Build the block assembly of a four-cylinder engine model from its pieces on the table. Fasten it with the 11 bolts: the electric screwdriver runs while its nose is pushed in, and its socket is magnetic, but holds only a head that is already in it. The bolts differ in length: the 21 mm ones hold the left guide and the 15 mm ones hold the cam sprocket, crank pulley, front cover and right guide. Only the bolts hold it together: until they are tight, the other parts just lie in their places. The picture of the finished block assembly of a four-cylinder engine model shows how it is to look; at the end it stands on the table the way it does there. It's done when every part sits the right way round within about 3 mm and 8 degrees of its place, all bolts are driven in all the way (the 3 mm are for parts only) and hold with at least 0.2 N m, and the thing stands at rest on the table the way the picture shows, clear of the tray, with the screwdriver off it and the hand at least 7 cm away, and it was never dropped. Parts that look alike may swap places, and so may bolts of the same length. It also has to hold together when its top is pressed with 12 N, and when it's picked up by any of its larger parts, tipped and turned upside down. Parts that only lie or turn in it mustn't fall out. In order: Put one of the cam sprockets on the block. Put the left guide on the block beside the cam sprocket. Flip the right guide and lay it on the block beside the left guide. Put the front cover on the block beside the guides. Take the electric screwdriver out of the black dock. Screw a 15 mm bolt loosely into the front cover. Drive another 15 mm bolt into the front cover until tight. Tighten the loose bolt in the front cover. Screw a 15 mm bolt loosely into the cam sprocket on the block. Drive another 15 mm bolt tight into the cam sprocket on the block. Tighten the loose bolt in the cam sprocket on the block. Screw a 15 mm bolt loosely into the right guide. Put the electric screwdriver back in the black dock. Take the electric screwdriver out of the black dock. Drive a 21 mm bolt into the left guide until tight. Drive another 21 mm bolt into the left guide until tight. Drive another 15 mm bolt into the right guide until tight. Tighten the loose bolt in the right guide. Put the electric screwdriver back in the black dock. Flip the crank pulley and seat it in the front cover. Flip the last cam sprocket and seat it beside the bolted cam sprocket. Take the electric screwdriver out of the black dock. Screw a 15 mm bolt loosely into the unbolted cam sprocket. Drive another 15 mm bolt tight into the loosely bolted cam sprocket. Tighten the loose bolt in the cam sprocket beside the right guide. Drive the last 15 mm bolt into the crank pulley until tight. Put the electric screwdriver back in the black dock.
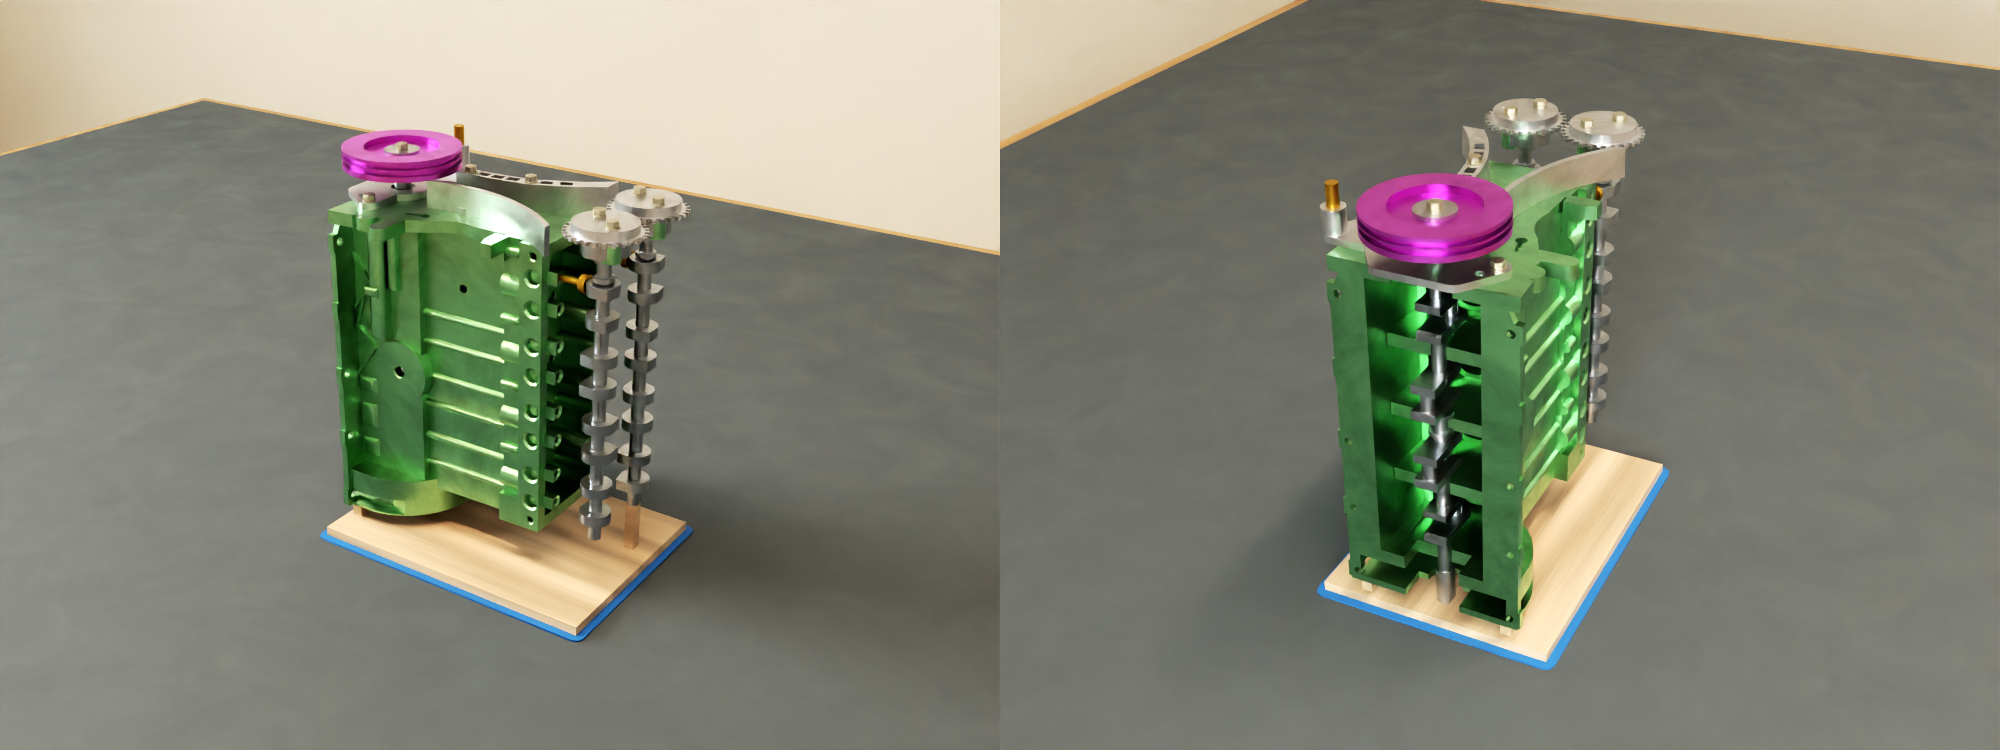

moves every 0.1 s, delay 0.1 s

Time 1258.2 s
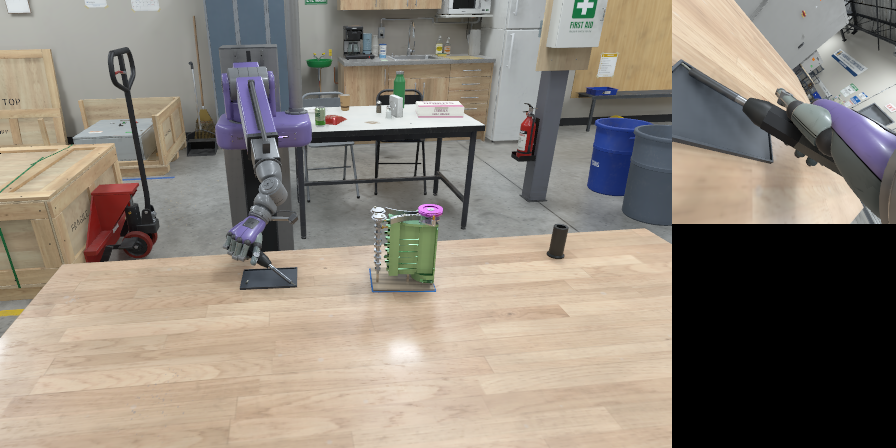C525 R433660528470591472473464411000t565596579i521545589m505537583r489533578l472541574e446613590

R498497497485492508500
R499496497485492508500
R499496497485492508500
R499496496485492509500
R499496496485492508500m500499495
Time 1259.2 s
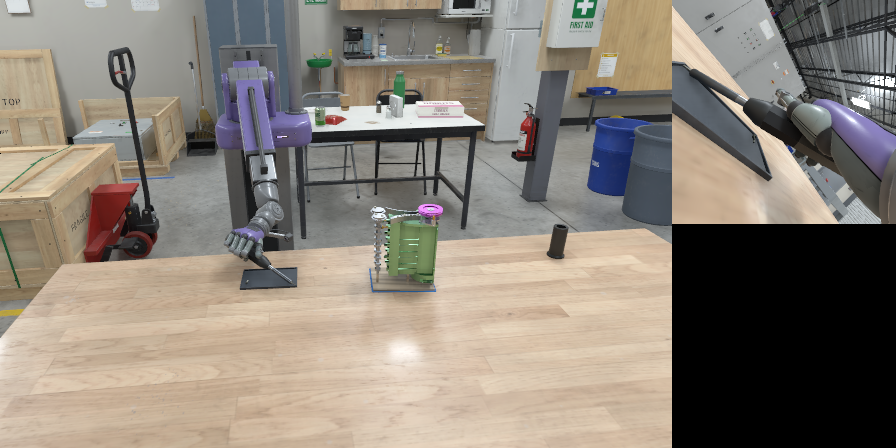C525 R433658523466567434498429430000t564596579i521545589m505537583r489533578l472541573e442629597

hold
hold
R500499500
hold
Ri500498496
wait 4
R499496501i500498495
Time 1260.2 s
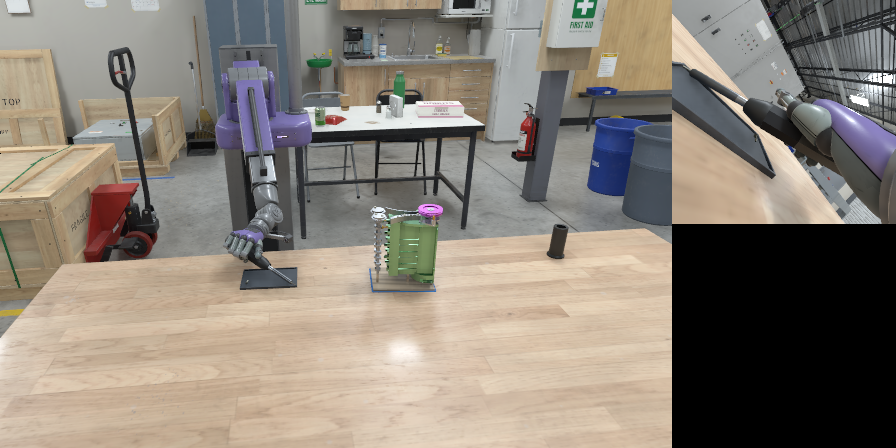C525 R432659523467566433497428431000t564596579i521545589m505537583r489533578l472541573e442630597

R496492503
R494486504
R494482504
R495484503
R497490502
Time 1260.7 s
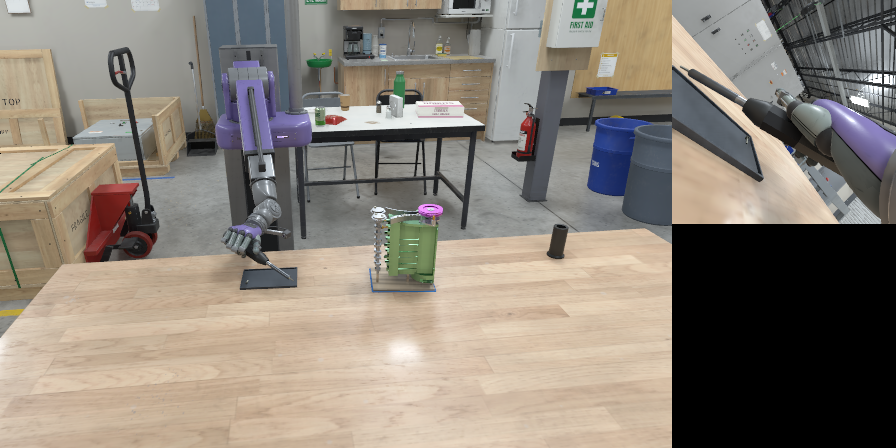C525 R431654524467566433497428430000t565596579i521545589m505537583r489533578l473541573e440625599

hold
hold
hold
R500499501
hold
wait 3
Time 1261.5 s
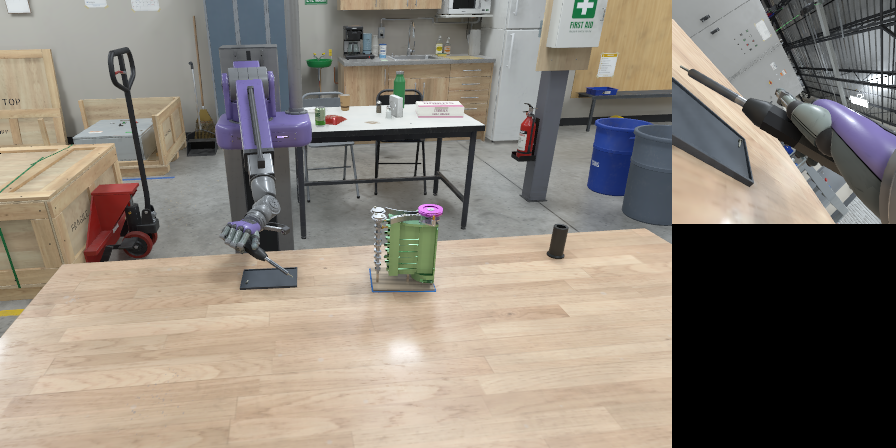C525 R430653525467566433497428430000t565596579i521545589m505537583r489533578l473541573e440624599

R499498501501500499500
hold
hold
hold
hold
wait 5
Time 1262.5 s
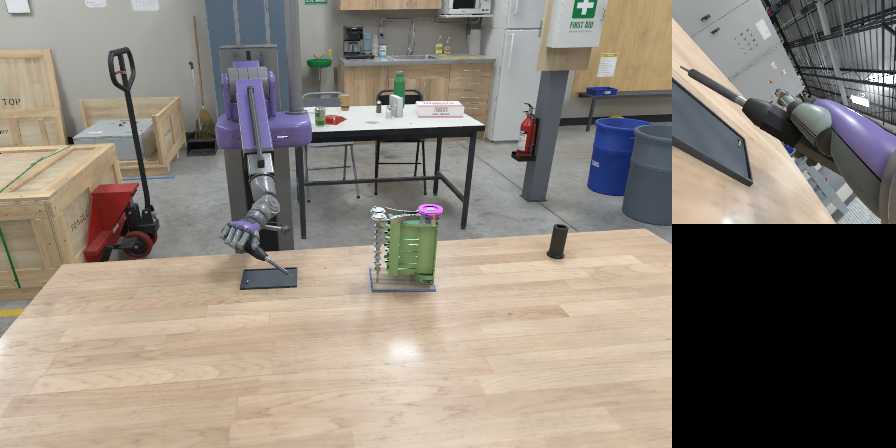C525 R430653525467567434497429430000t565596579i521545589m505537583r489533578l473541573e440624599

hold
hold
hold
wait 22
R502495500501500501500
R506488499502500502500
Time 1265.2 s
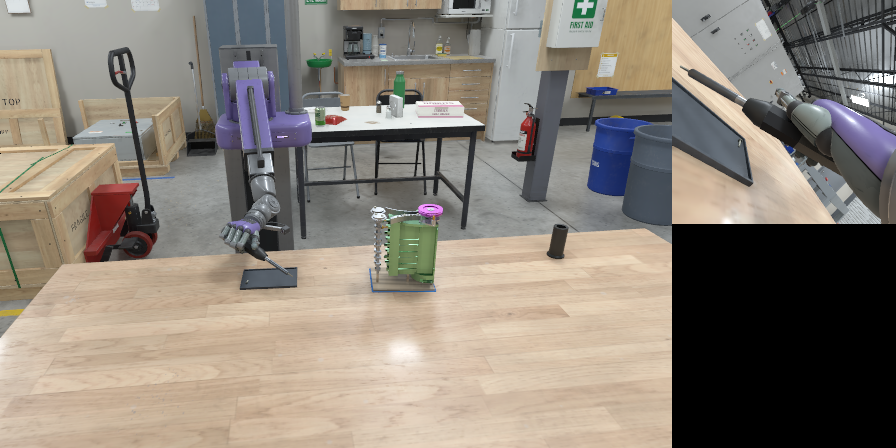C525 R431652525466567434497429430000t565596579i521545589m505537583r489533578l473541573e440623599

R512480498503500504500
R518474496504499507500
R523472495505498509500
R527471494505498509500m500499495
R528471494505498509500
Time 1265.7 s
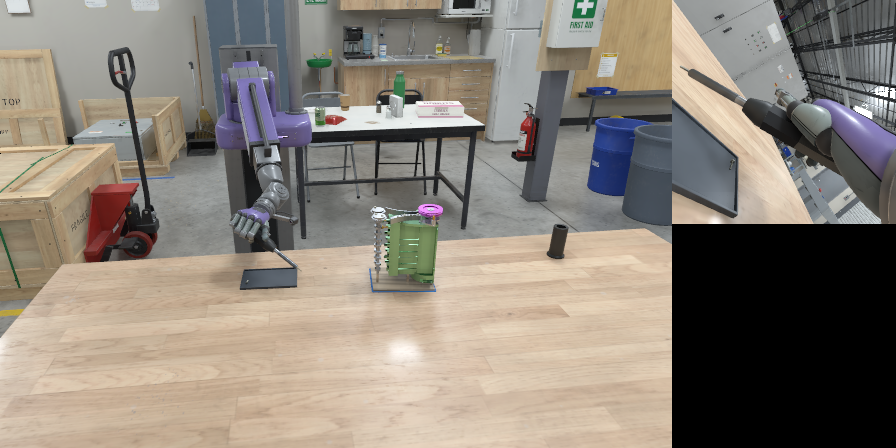C525 R438642523460567437506434426000t565596579i521545589m505537583r489533578l473541573e446615597

R529470495505497510500
R530470495505496511500
R530471494505496511500
R530471493505496510500
R531470492505496511500
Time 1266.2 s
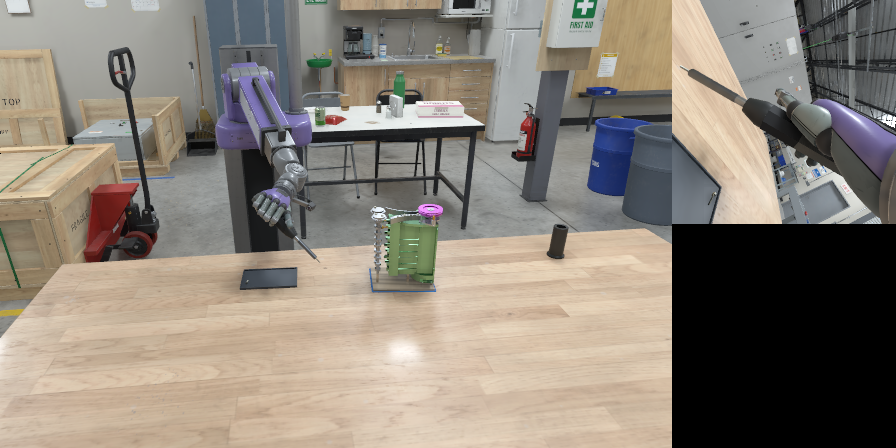C525 R453628519451564441521443421000t565596579i521545589m505536583r489533578l473541573e458603594

R531469493505495511500
R532467494505495512500
R531465494505495512500
R530464494505495512500
R530464494505494513500
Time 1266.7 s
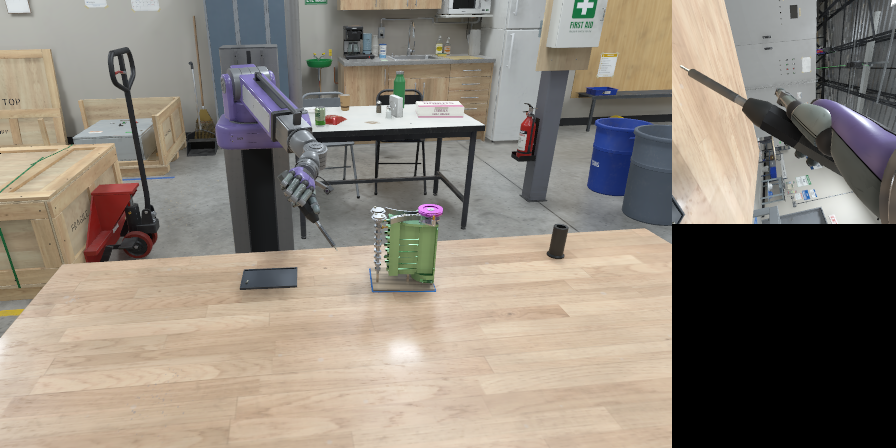C525 R471611515441557442540458418000t565596579i521545588m505536583r489533578l473541573e474586589

R529463494505494513500
R529463495504494513500
R528462495504495513500
R528463494505494513500
R527463492506494513500
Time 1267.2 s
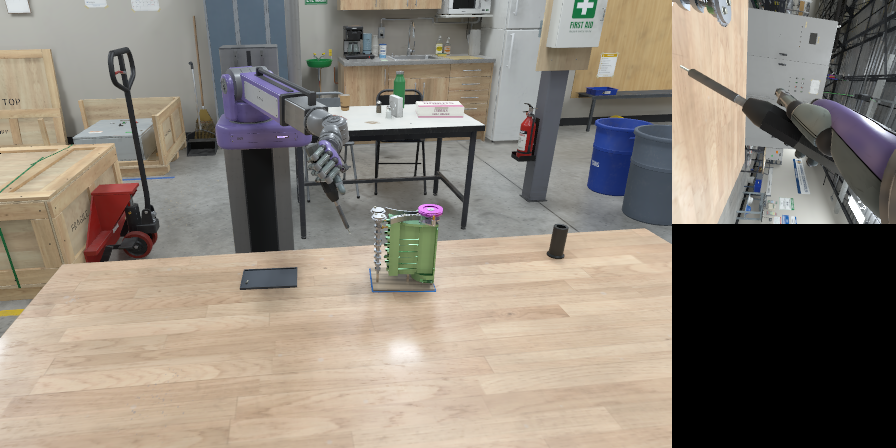C525 R485593512434547441555476420000t565596579i521545588m505536583r489533578l473541573e487571585

R528463492506493513500
R530465493506493513500
R533468494507492512500
R536472494509491511500
R537479495510491509500
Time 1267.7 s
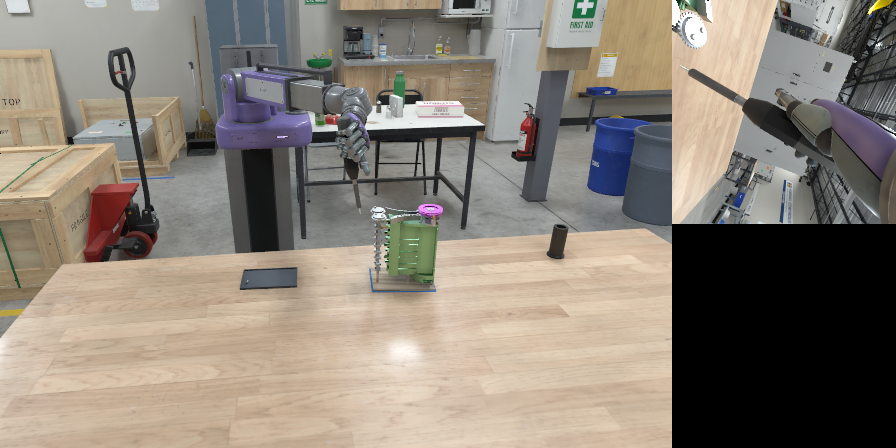C525 R502577508433539437568500427000t565596579i521545588m505536582r489533578l473541573e500555579

R538488497510491507500
R533497500509493504500
R526503501508495502500
R516507501505496501500
R507511502
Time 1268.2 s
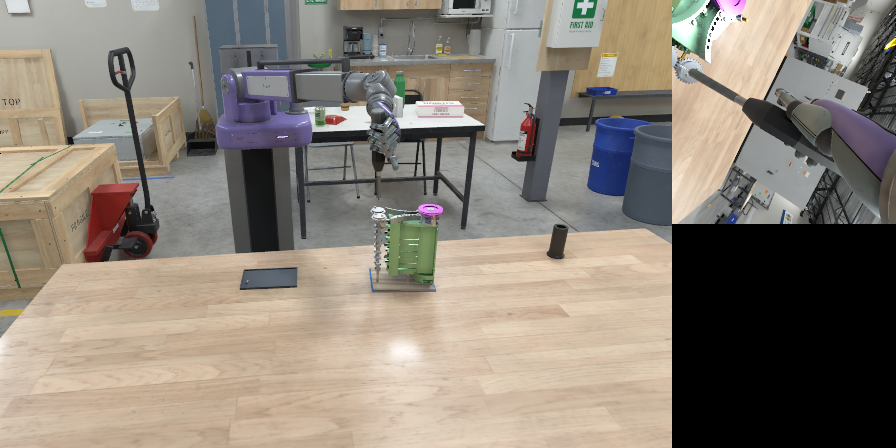C525 R517576506436542436575516436000t565596579i521545588m505536582r489533578l473541573e511549575

R500509502
hold
R498499501501500499500
hold
R499498501
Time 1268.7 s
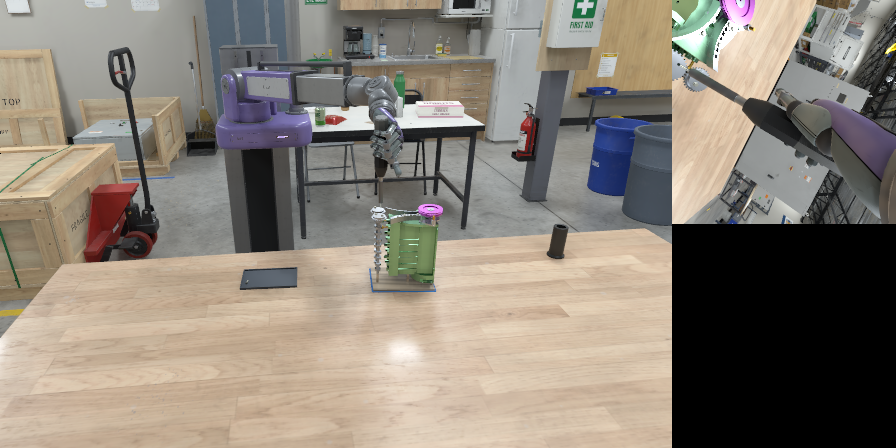C525 R517579507437542435575516436000t565596579i521545588m505536582r489533578l473541573e511552575

hold
hold
hold
hold
hold
hold
hold
R499498501
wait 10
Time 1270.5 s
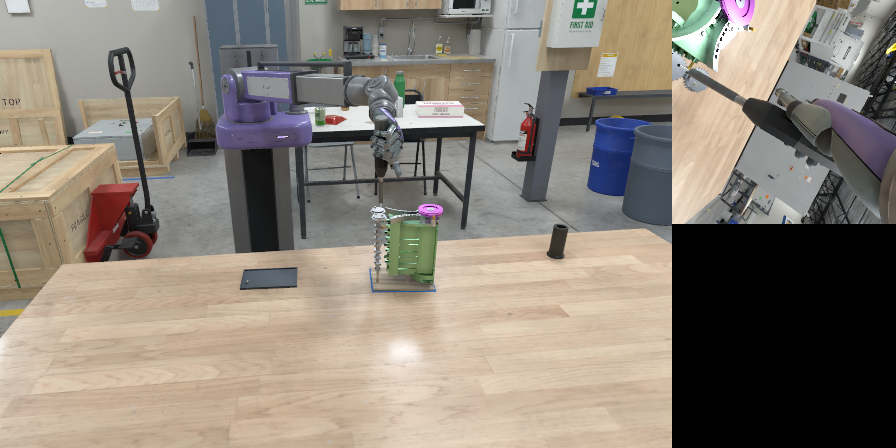C525 R517579507437542435575516436000t565596579i521545588m505536582r489533578l473541573e511552575

hold
hold
hold
hold
hold
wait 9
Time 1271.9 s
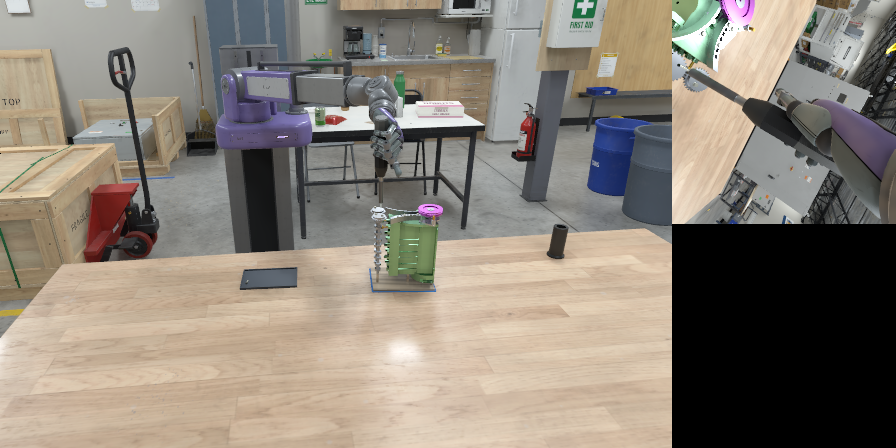C525 R517579507437542435575516436000t565596579i521545588m505536582r489533578l473541573e511552575

hold
hold
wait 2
R499499501
R499501501
R499503501
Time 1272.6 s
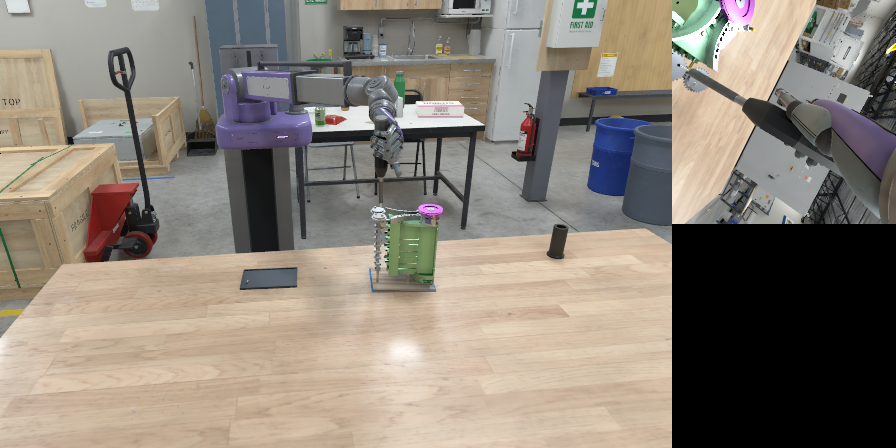C525 R517579507437542435575516436000t565596579i521545588m505536582r489533578l473541573e511552575

R499502501
R499500501
R499499501
R499499500
hold
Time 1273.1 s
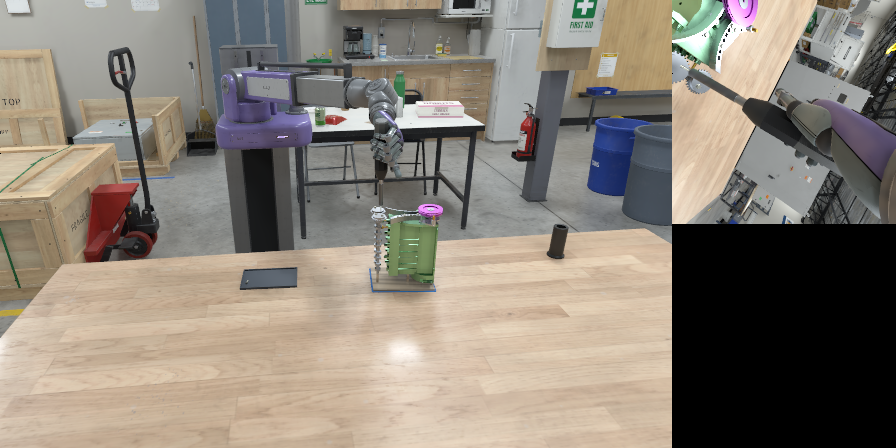C525 R517581506437542435575516436000t565596579i521545588m505536582r489533578l473541573e511553575

R499499500
hold
R499499500
hold
R498499500m500499495
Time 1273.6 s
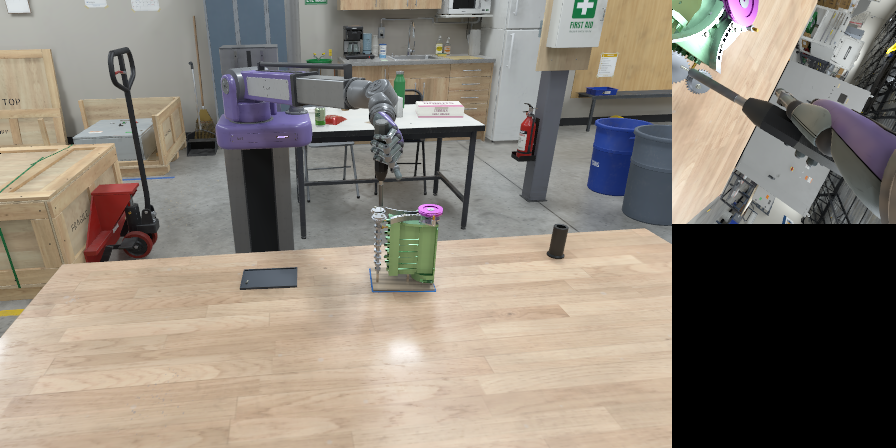C525 R518581506437542435575516436000t565596579i521545588m505536582r489533578l473541573e512553574

hold
R499499500
hold
hold
R499498502
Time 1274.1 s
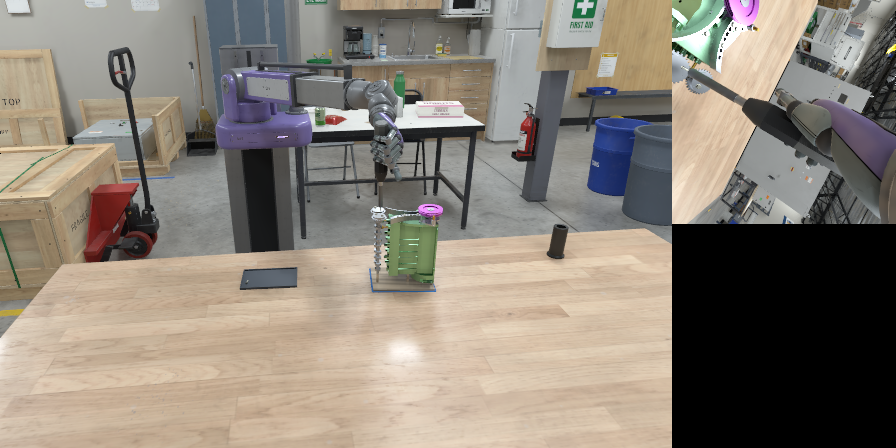C525 R517582506437543435575516436000t565596579i521545588m505536582r489533578l473541573e512554574

hold
R499499502
R499499502
hold
hold
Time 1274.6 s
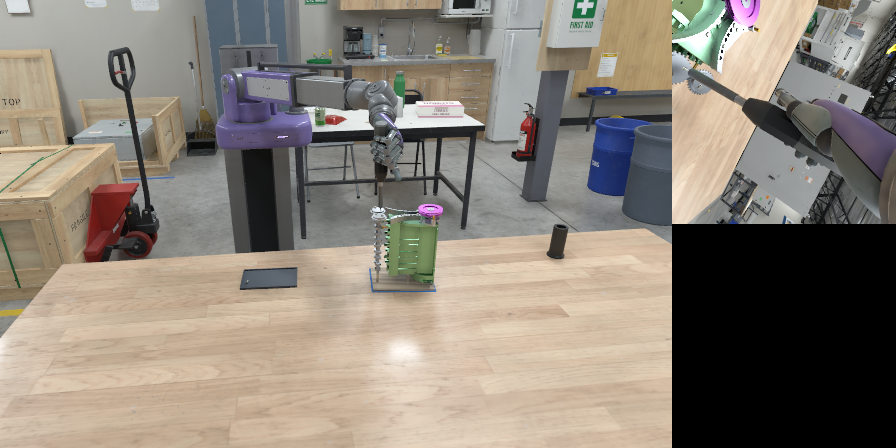C525 R517582506437542435575516436000t565596579i521545588m505536582r489533578l473541573e511554574

hold
hold
hold
hold
hold
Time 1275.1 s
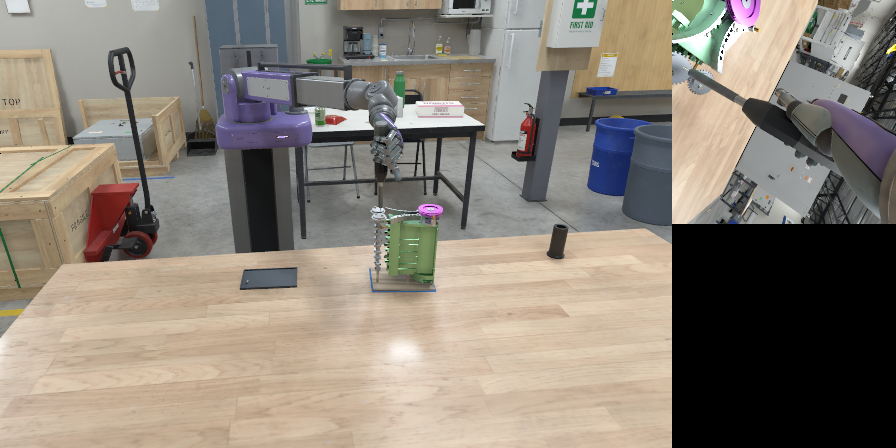C525 R517582506437542435575516436000t565596579i521545588m505536582r489533578l473541573e511554574

R499498502
R499497504499501499500
R499497506497501500500
R499497507496500500500
R499497508496500500500
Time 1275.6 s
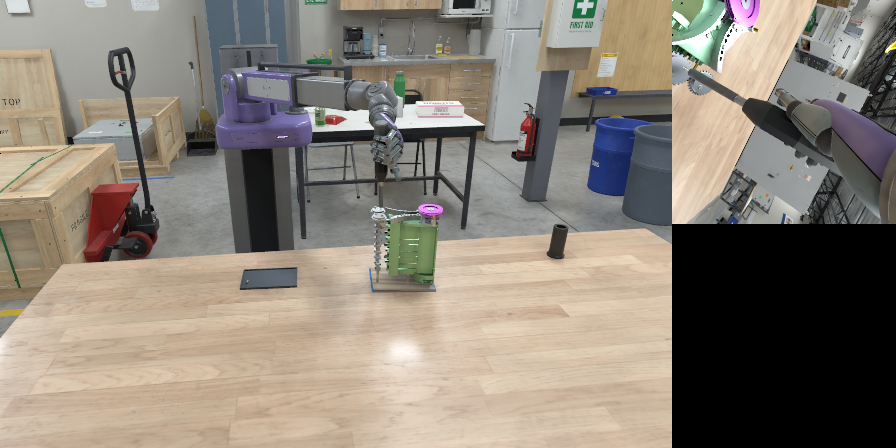C525 R518582507436540435575515435000t565596579i521545588m505536582r489533578l473541573e512555577

R499497508496500500500
R500497507496500500500
R500497507496500500500
R500497507496500500500
R500497508495500501500
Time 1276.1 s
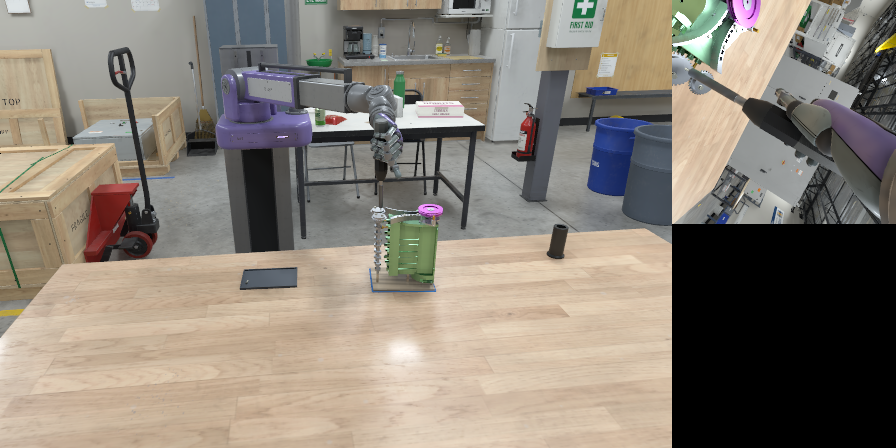C525 R518581510436535432575510435000t565596579i521545588m505536582r489533578l473541573e512558581

R500498508495500501500
R499498506496500500500
R499498501501500500500
R499499500501500500500
hold
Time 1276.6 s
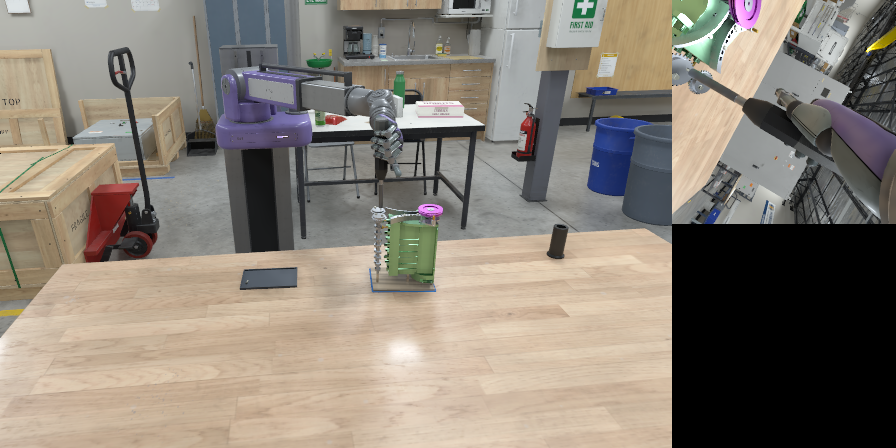C525 R518581512436531430575508434000t565596579i521545588m505536582r489533577l473541573e512560583

hold
hold
hold
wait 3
R499498502499500500500
R499498503498500500500
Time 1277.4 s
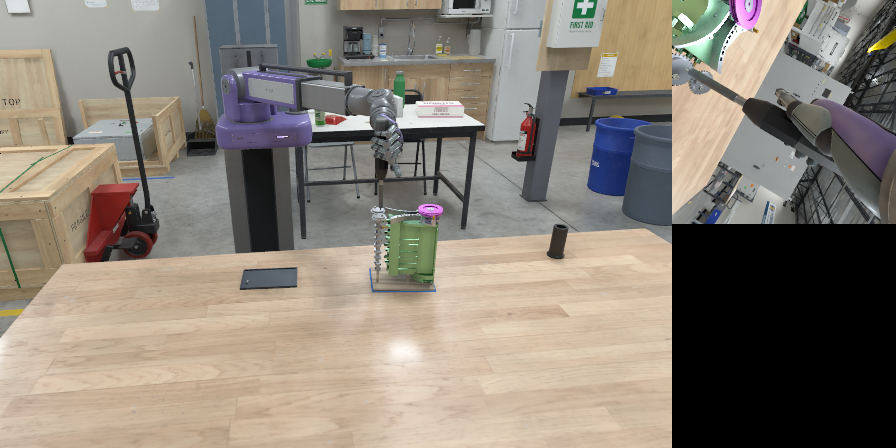C525 R518581512436531430575508434000t565596579i521545588m505536582r489533577l473541573e512560584

R499498502497500500500
hold
hold
R499498502i500498496
R499499502
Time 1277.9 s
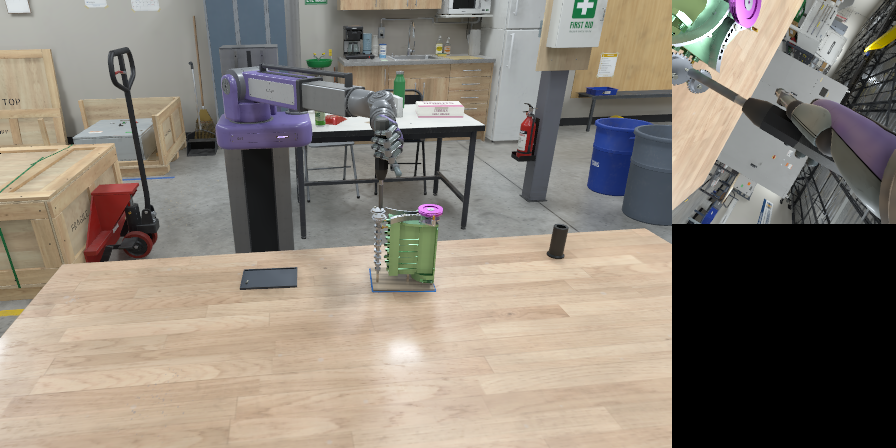C525 R518581513436529429575506434000t565596579i521545588m505536582r489533577l473541573e512561585

R499499502
hold
R498498501r500499496
hold
R497499500
Rm500499495r500499495
R498498499l500499498
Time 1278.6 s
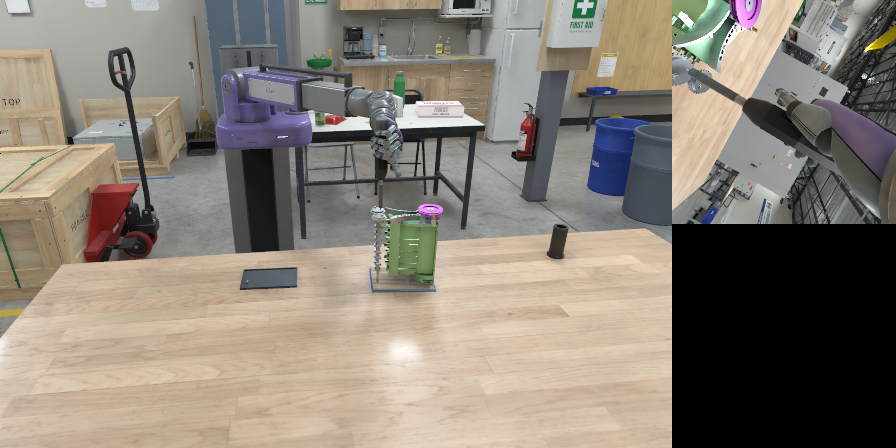C525 R518581513436529429575506434000t565596579i521544588m505536582r489533577l473541573e512561585

R500498499
hold
R500499501
R500499502m500499495
R500498502
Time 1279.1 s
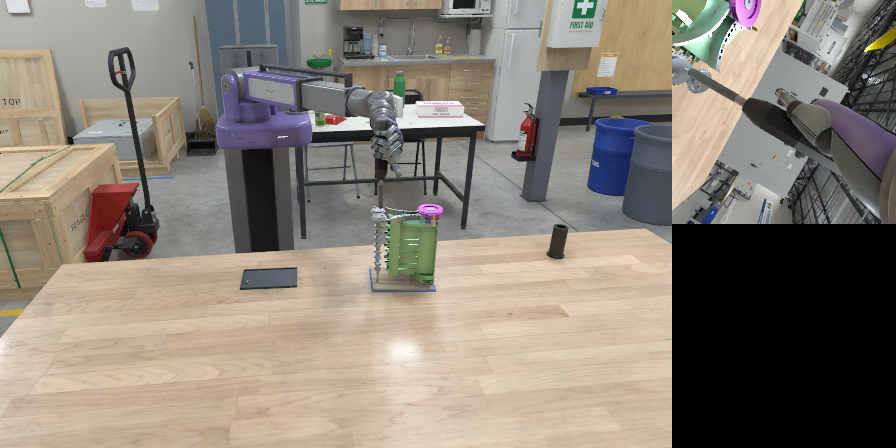C525 R518581513436529429575506434000t565596579i521544588m505536582r489532577l472540573e512561584

R499498502i500498495
R498498501
hold
hold
hold
hold
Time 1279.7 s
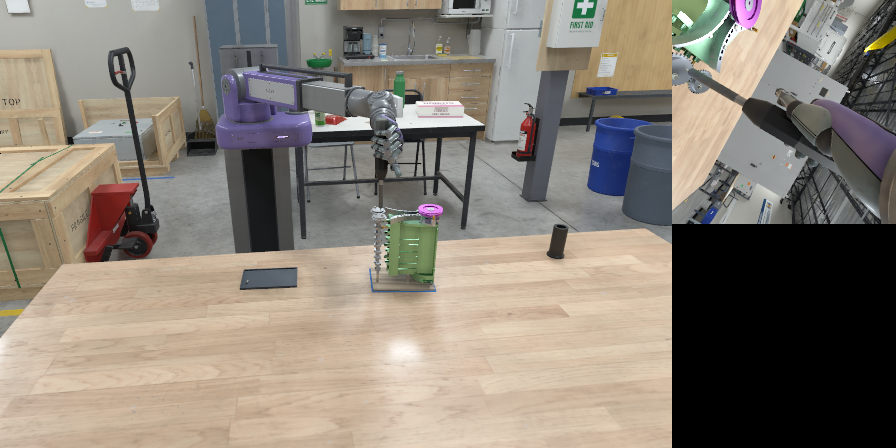C525 R518581513436529429575506434000t565596579i521544588m505536582r489532577l472540573e512561585

hold
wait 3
R498500500501499500500
hold
R498501500
R499501500
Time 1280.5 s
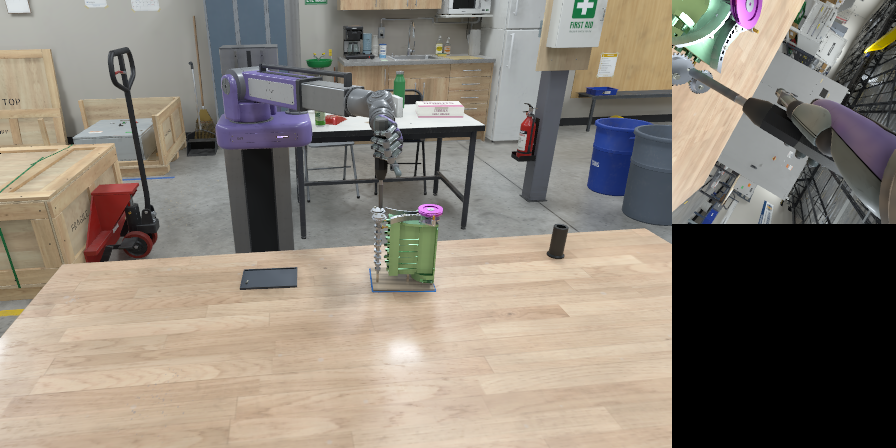C525 R518581513436529429576506435000t565596579i521544588m505536582r489532577l472540573e512561584

R499502500
hold
hold
R499501500
hold
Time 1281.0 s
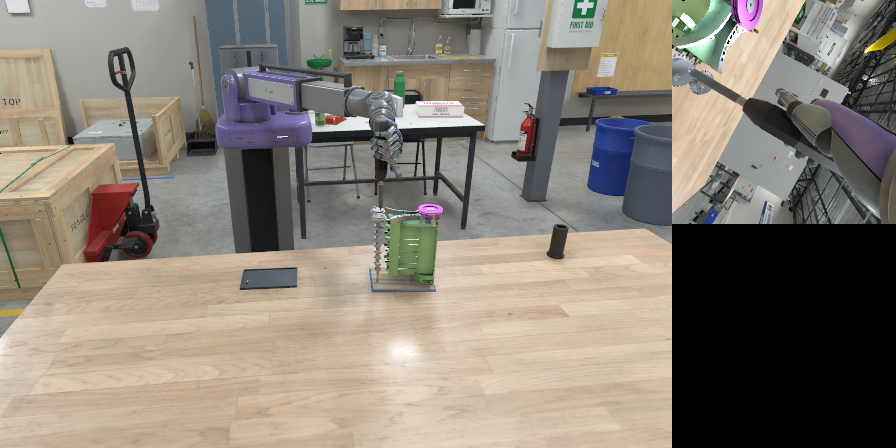C525 R518581513436530429576506435000t564596579i521544588m505536582r489532577l472540573e512561584

hold
hold
hold
R499502500
hold
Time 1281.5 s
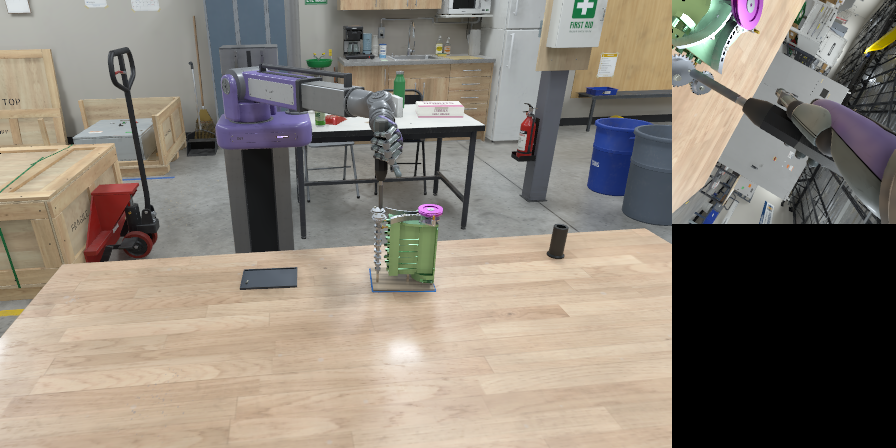C525 R518581513436530429576506435000t564596579i521544588m505536582r489532577l472540573e512561584

hold
hold
hold
R498502500
hold
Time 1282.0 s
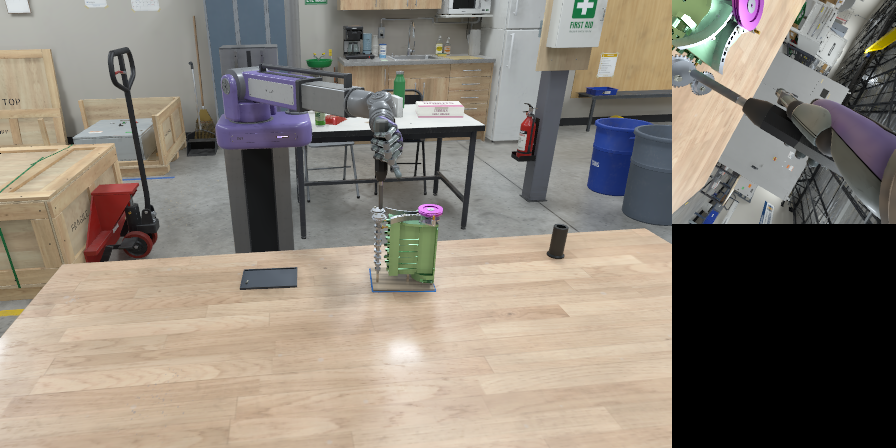C525 R518582513436530429576506435000t564596579i521544588m505536582r489532577l472540573e512561584

hold
hold
hold
hold
R499502500
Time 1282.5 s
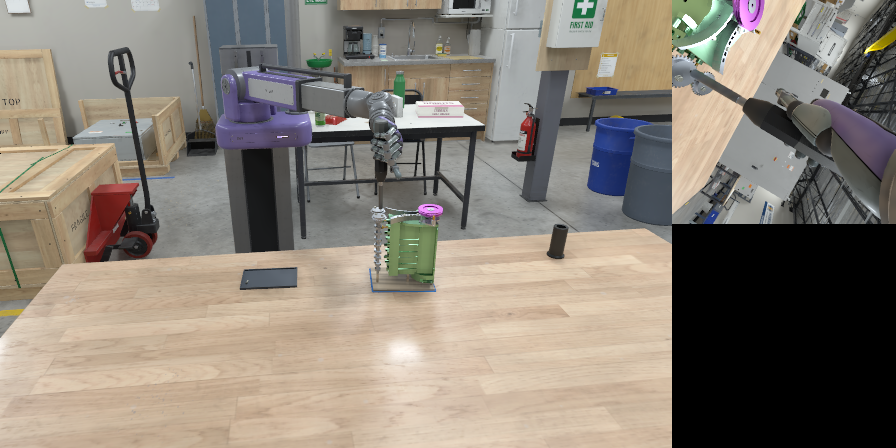C525 R518582513436530429576506435000t564596579i521544588m505536582r489532577l472540573e511561584

hold
hold
hold
hold
hold
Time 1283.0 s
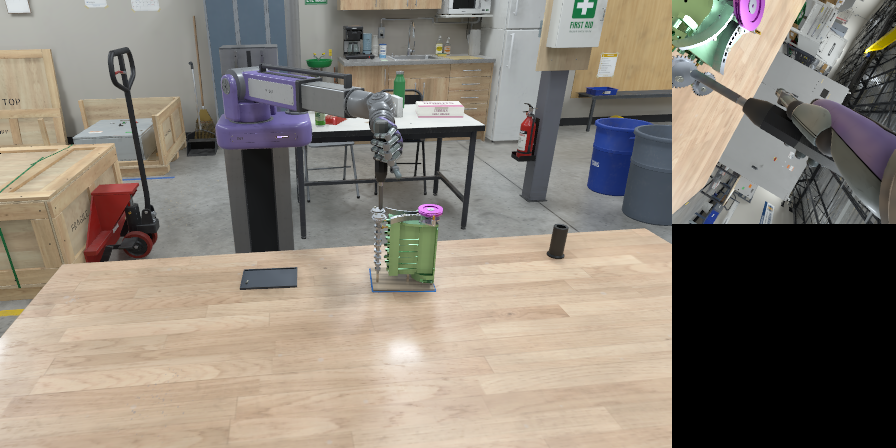C525 R518582512436530429576506435000t564596579i521544588m505536582r489532577l472540573e512562584

hold
hold
hold
hold
hold
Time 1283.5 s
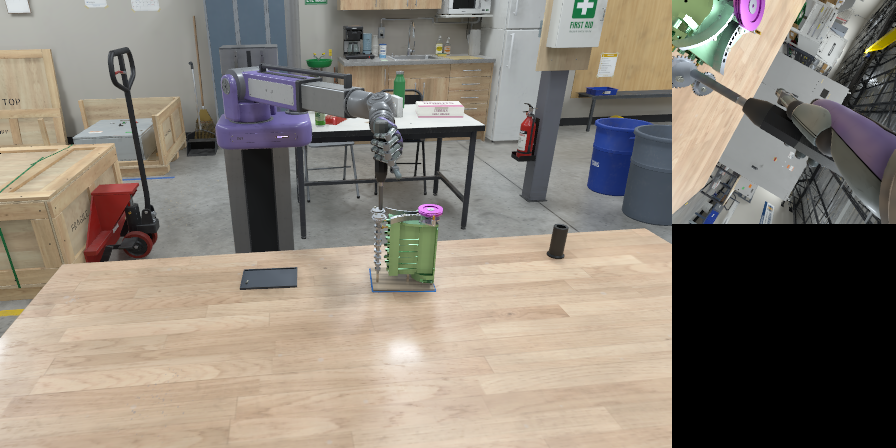C525 R518582512436530429576507435000t564596579i521544588m505536582r489532577l472540573e512562584

hold
hold
hold
R499501501
hold
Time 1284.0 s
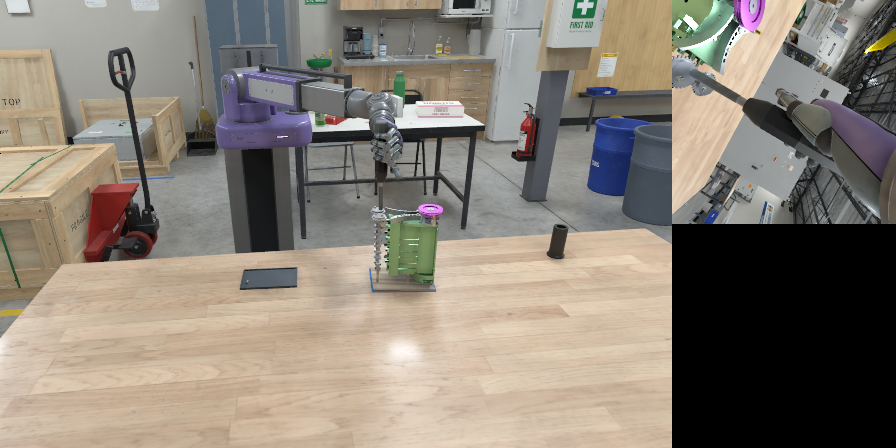C525 R518582512436530429576507435000t564596579i521544588m505536582r489532577l472540573e512562584

hold
hold
hold
hold
R499502500500500500500
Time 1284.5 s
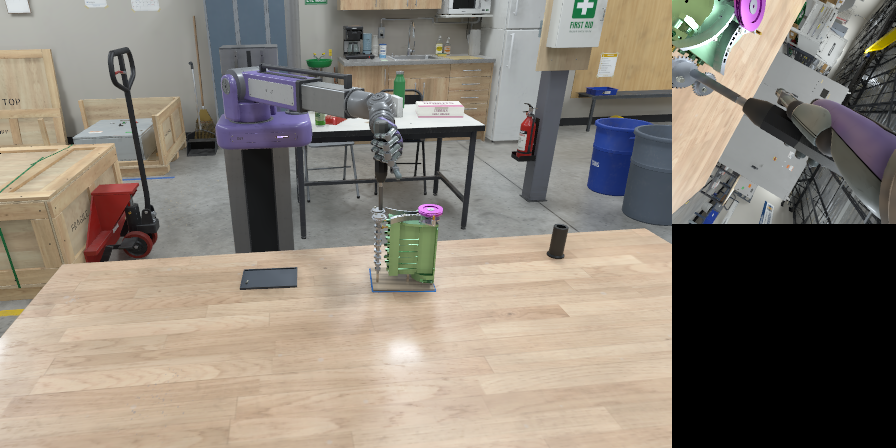C525 R518582513436530429576506435000t564596579i521544588m505536582r489532577l472540573e512562584

hold
hold
R499502501
hold
R499502500
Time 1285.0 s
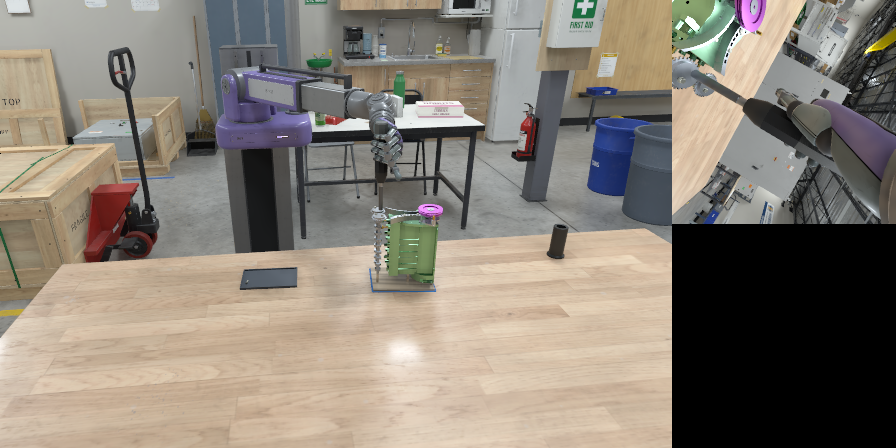C525 R518583513436530429576507435000t564596579i521544588m505536582r489532577l472540573e512562584

R499502500
R499503500
hold
hold
hold
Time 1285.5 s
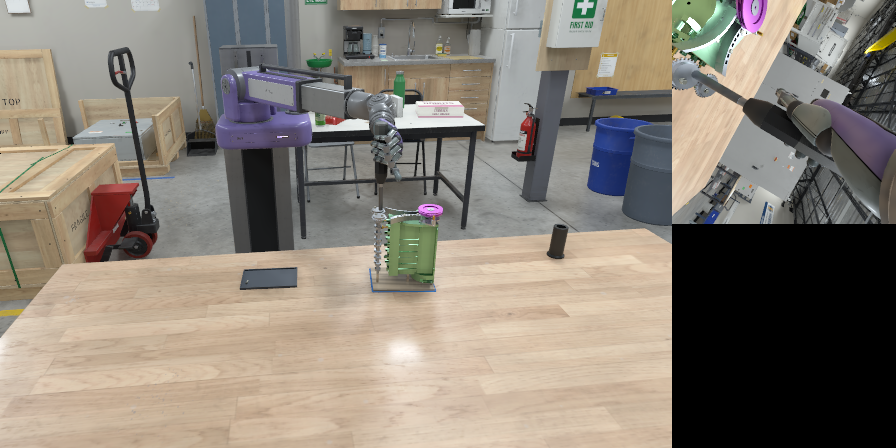C525 R518583513436530429576507435000t565596579i521544588m505536582r489532577l472540573e512562584

Rl500499498
Ri500497495
hold
hold
hold
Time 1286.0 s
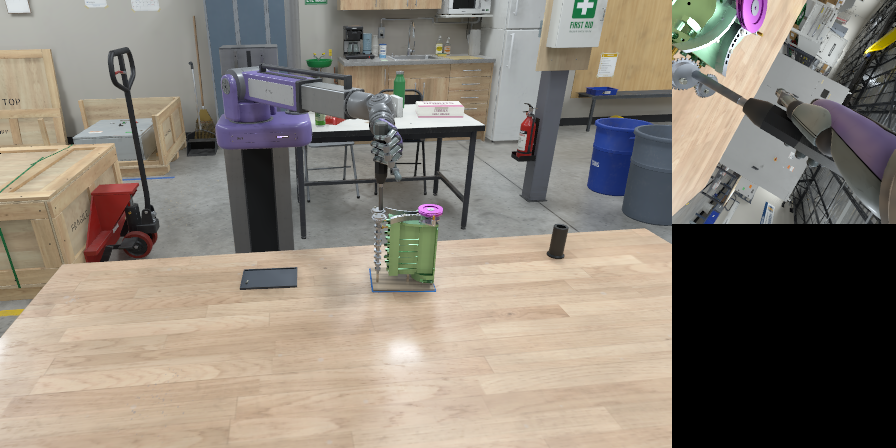C525 R518583513436530429576507435000t564596579i521544588m505535582r489532577l472540573e512562584

hold
hold
R498500500
R498498500
R499497500
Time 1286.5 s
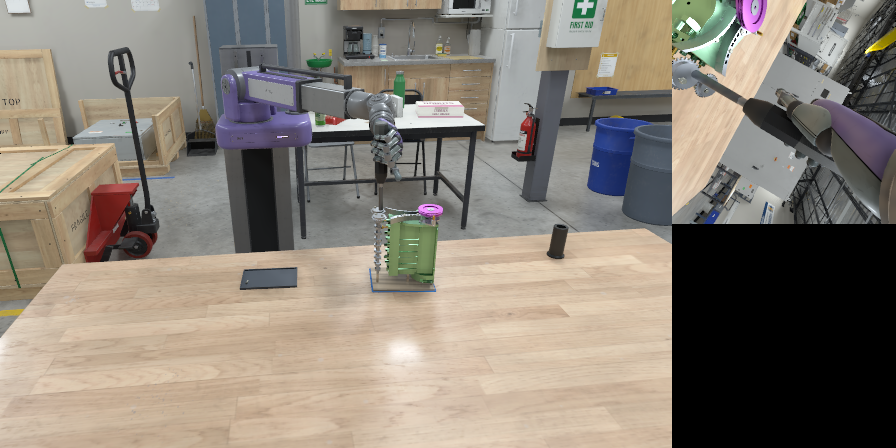C525 R518583513436530429576507435000t564596579i521544588m505535582r489532577l472540573e511562584

R499496500
R499495501
R498494501
R498492501
R498491501
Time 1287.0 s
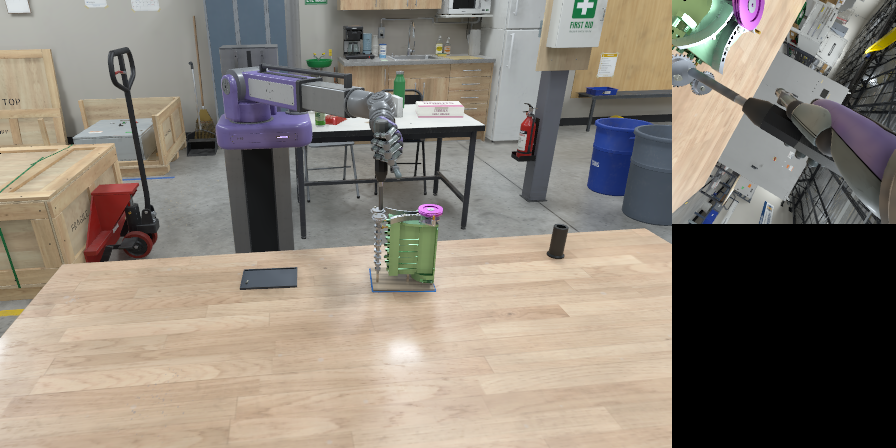C525 R518581512436529429576507435000t565596579i521544588m505535582r489532577l472540573e512561584

R499492501
R499492501
R499492501
hold
R499496501
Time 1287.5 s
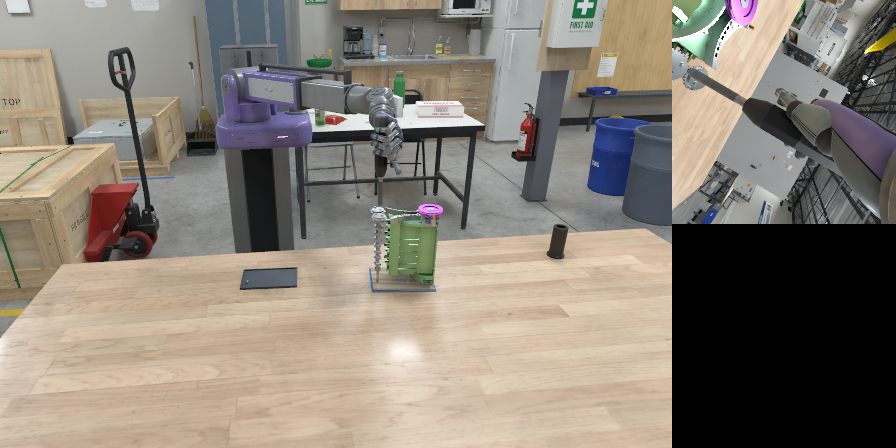C525 R518578512436529429576507435000t565596579i521544588m505535582r489532577l472540573e511558584

hold
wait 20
R497495503
R495490505
R492489506
R491493507500500500500
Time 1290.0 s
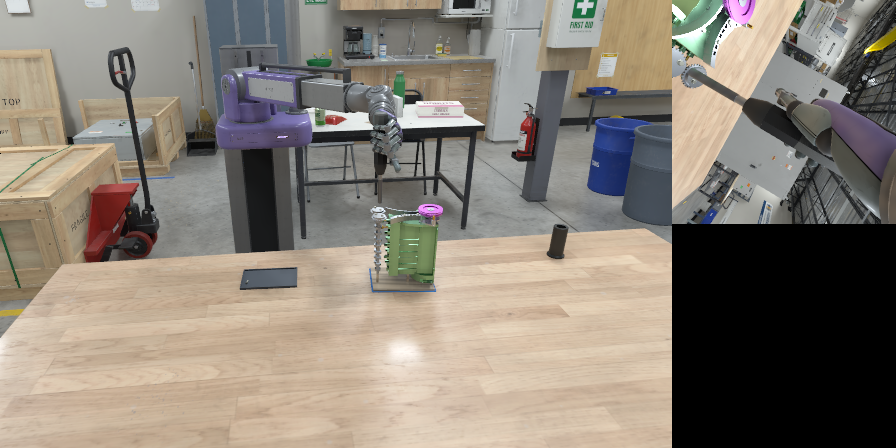C525 R517576513436529429576506435000t565596579i521544588m505535582r489532577l472540573e510556585

R492499505
R495506503
R498507501
R499504501
hold
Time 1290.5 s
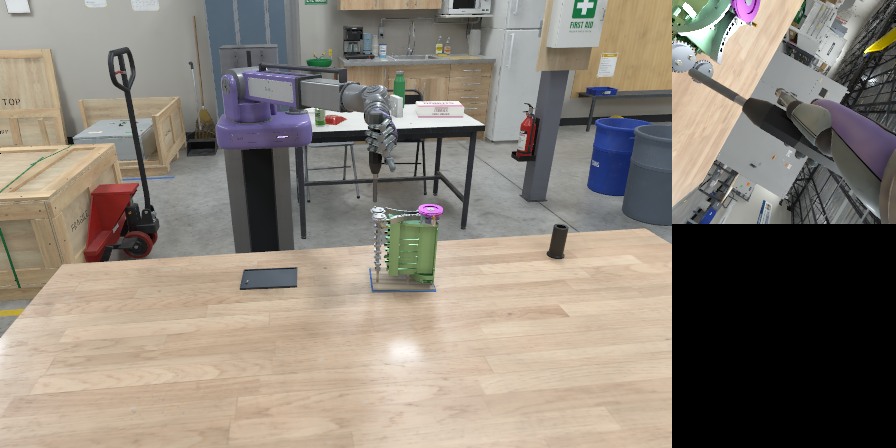C525 R515578515436528429576507435000t565596579i521544588m505535582r489532577l472540573e509559587

hold
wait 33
R499499502
R499501503
R499502503
R499501502
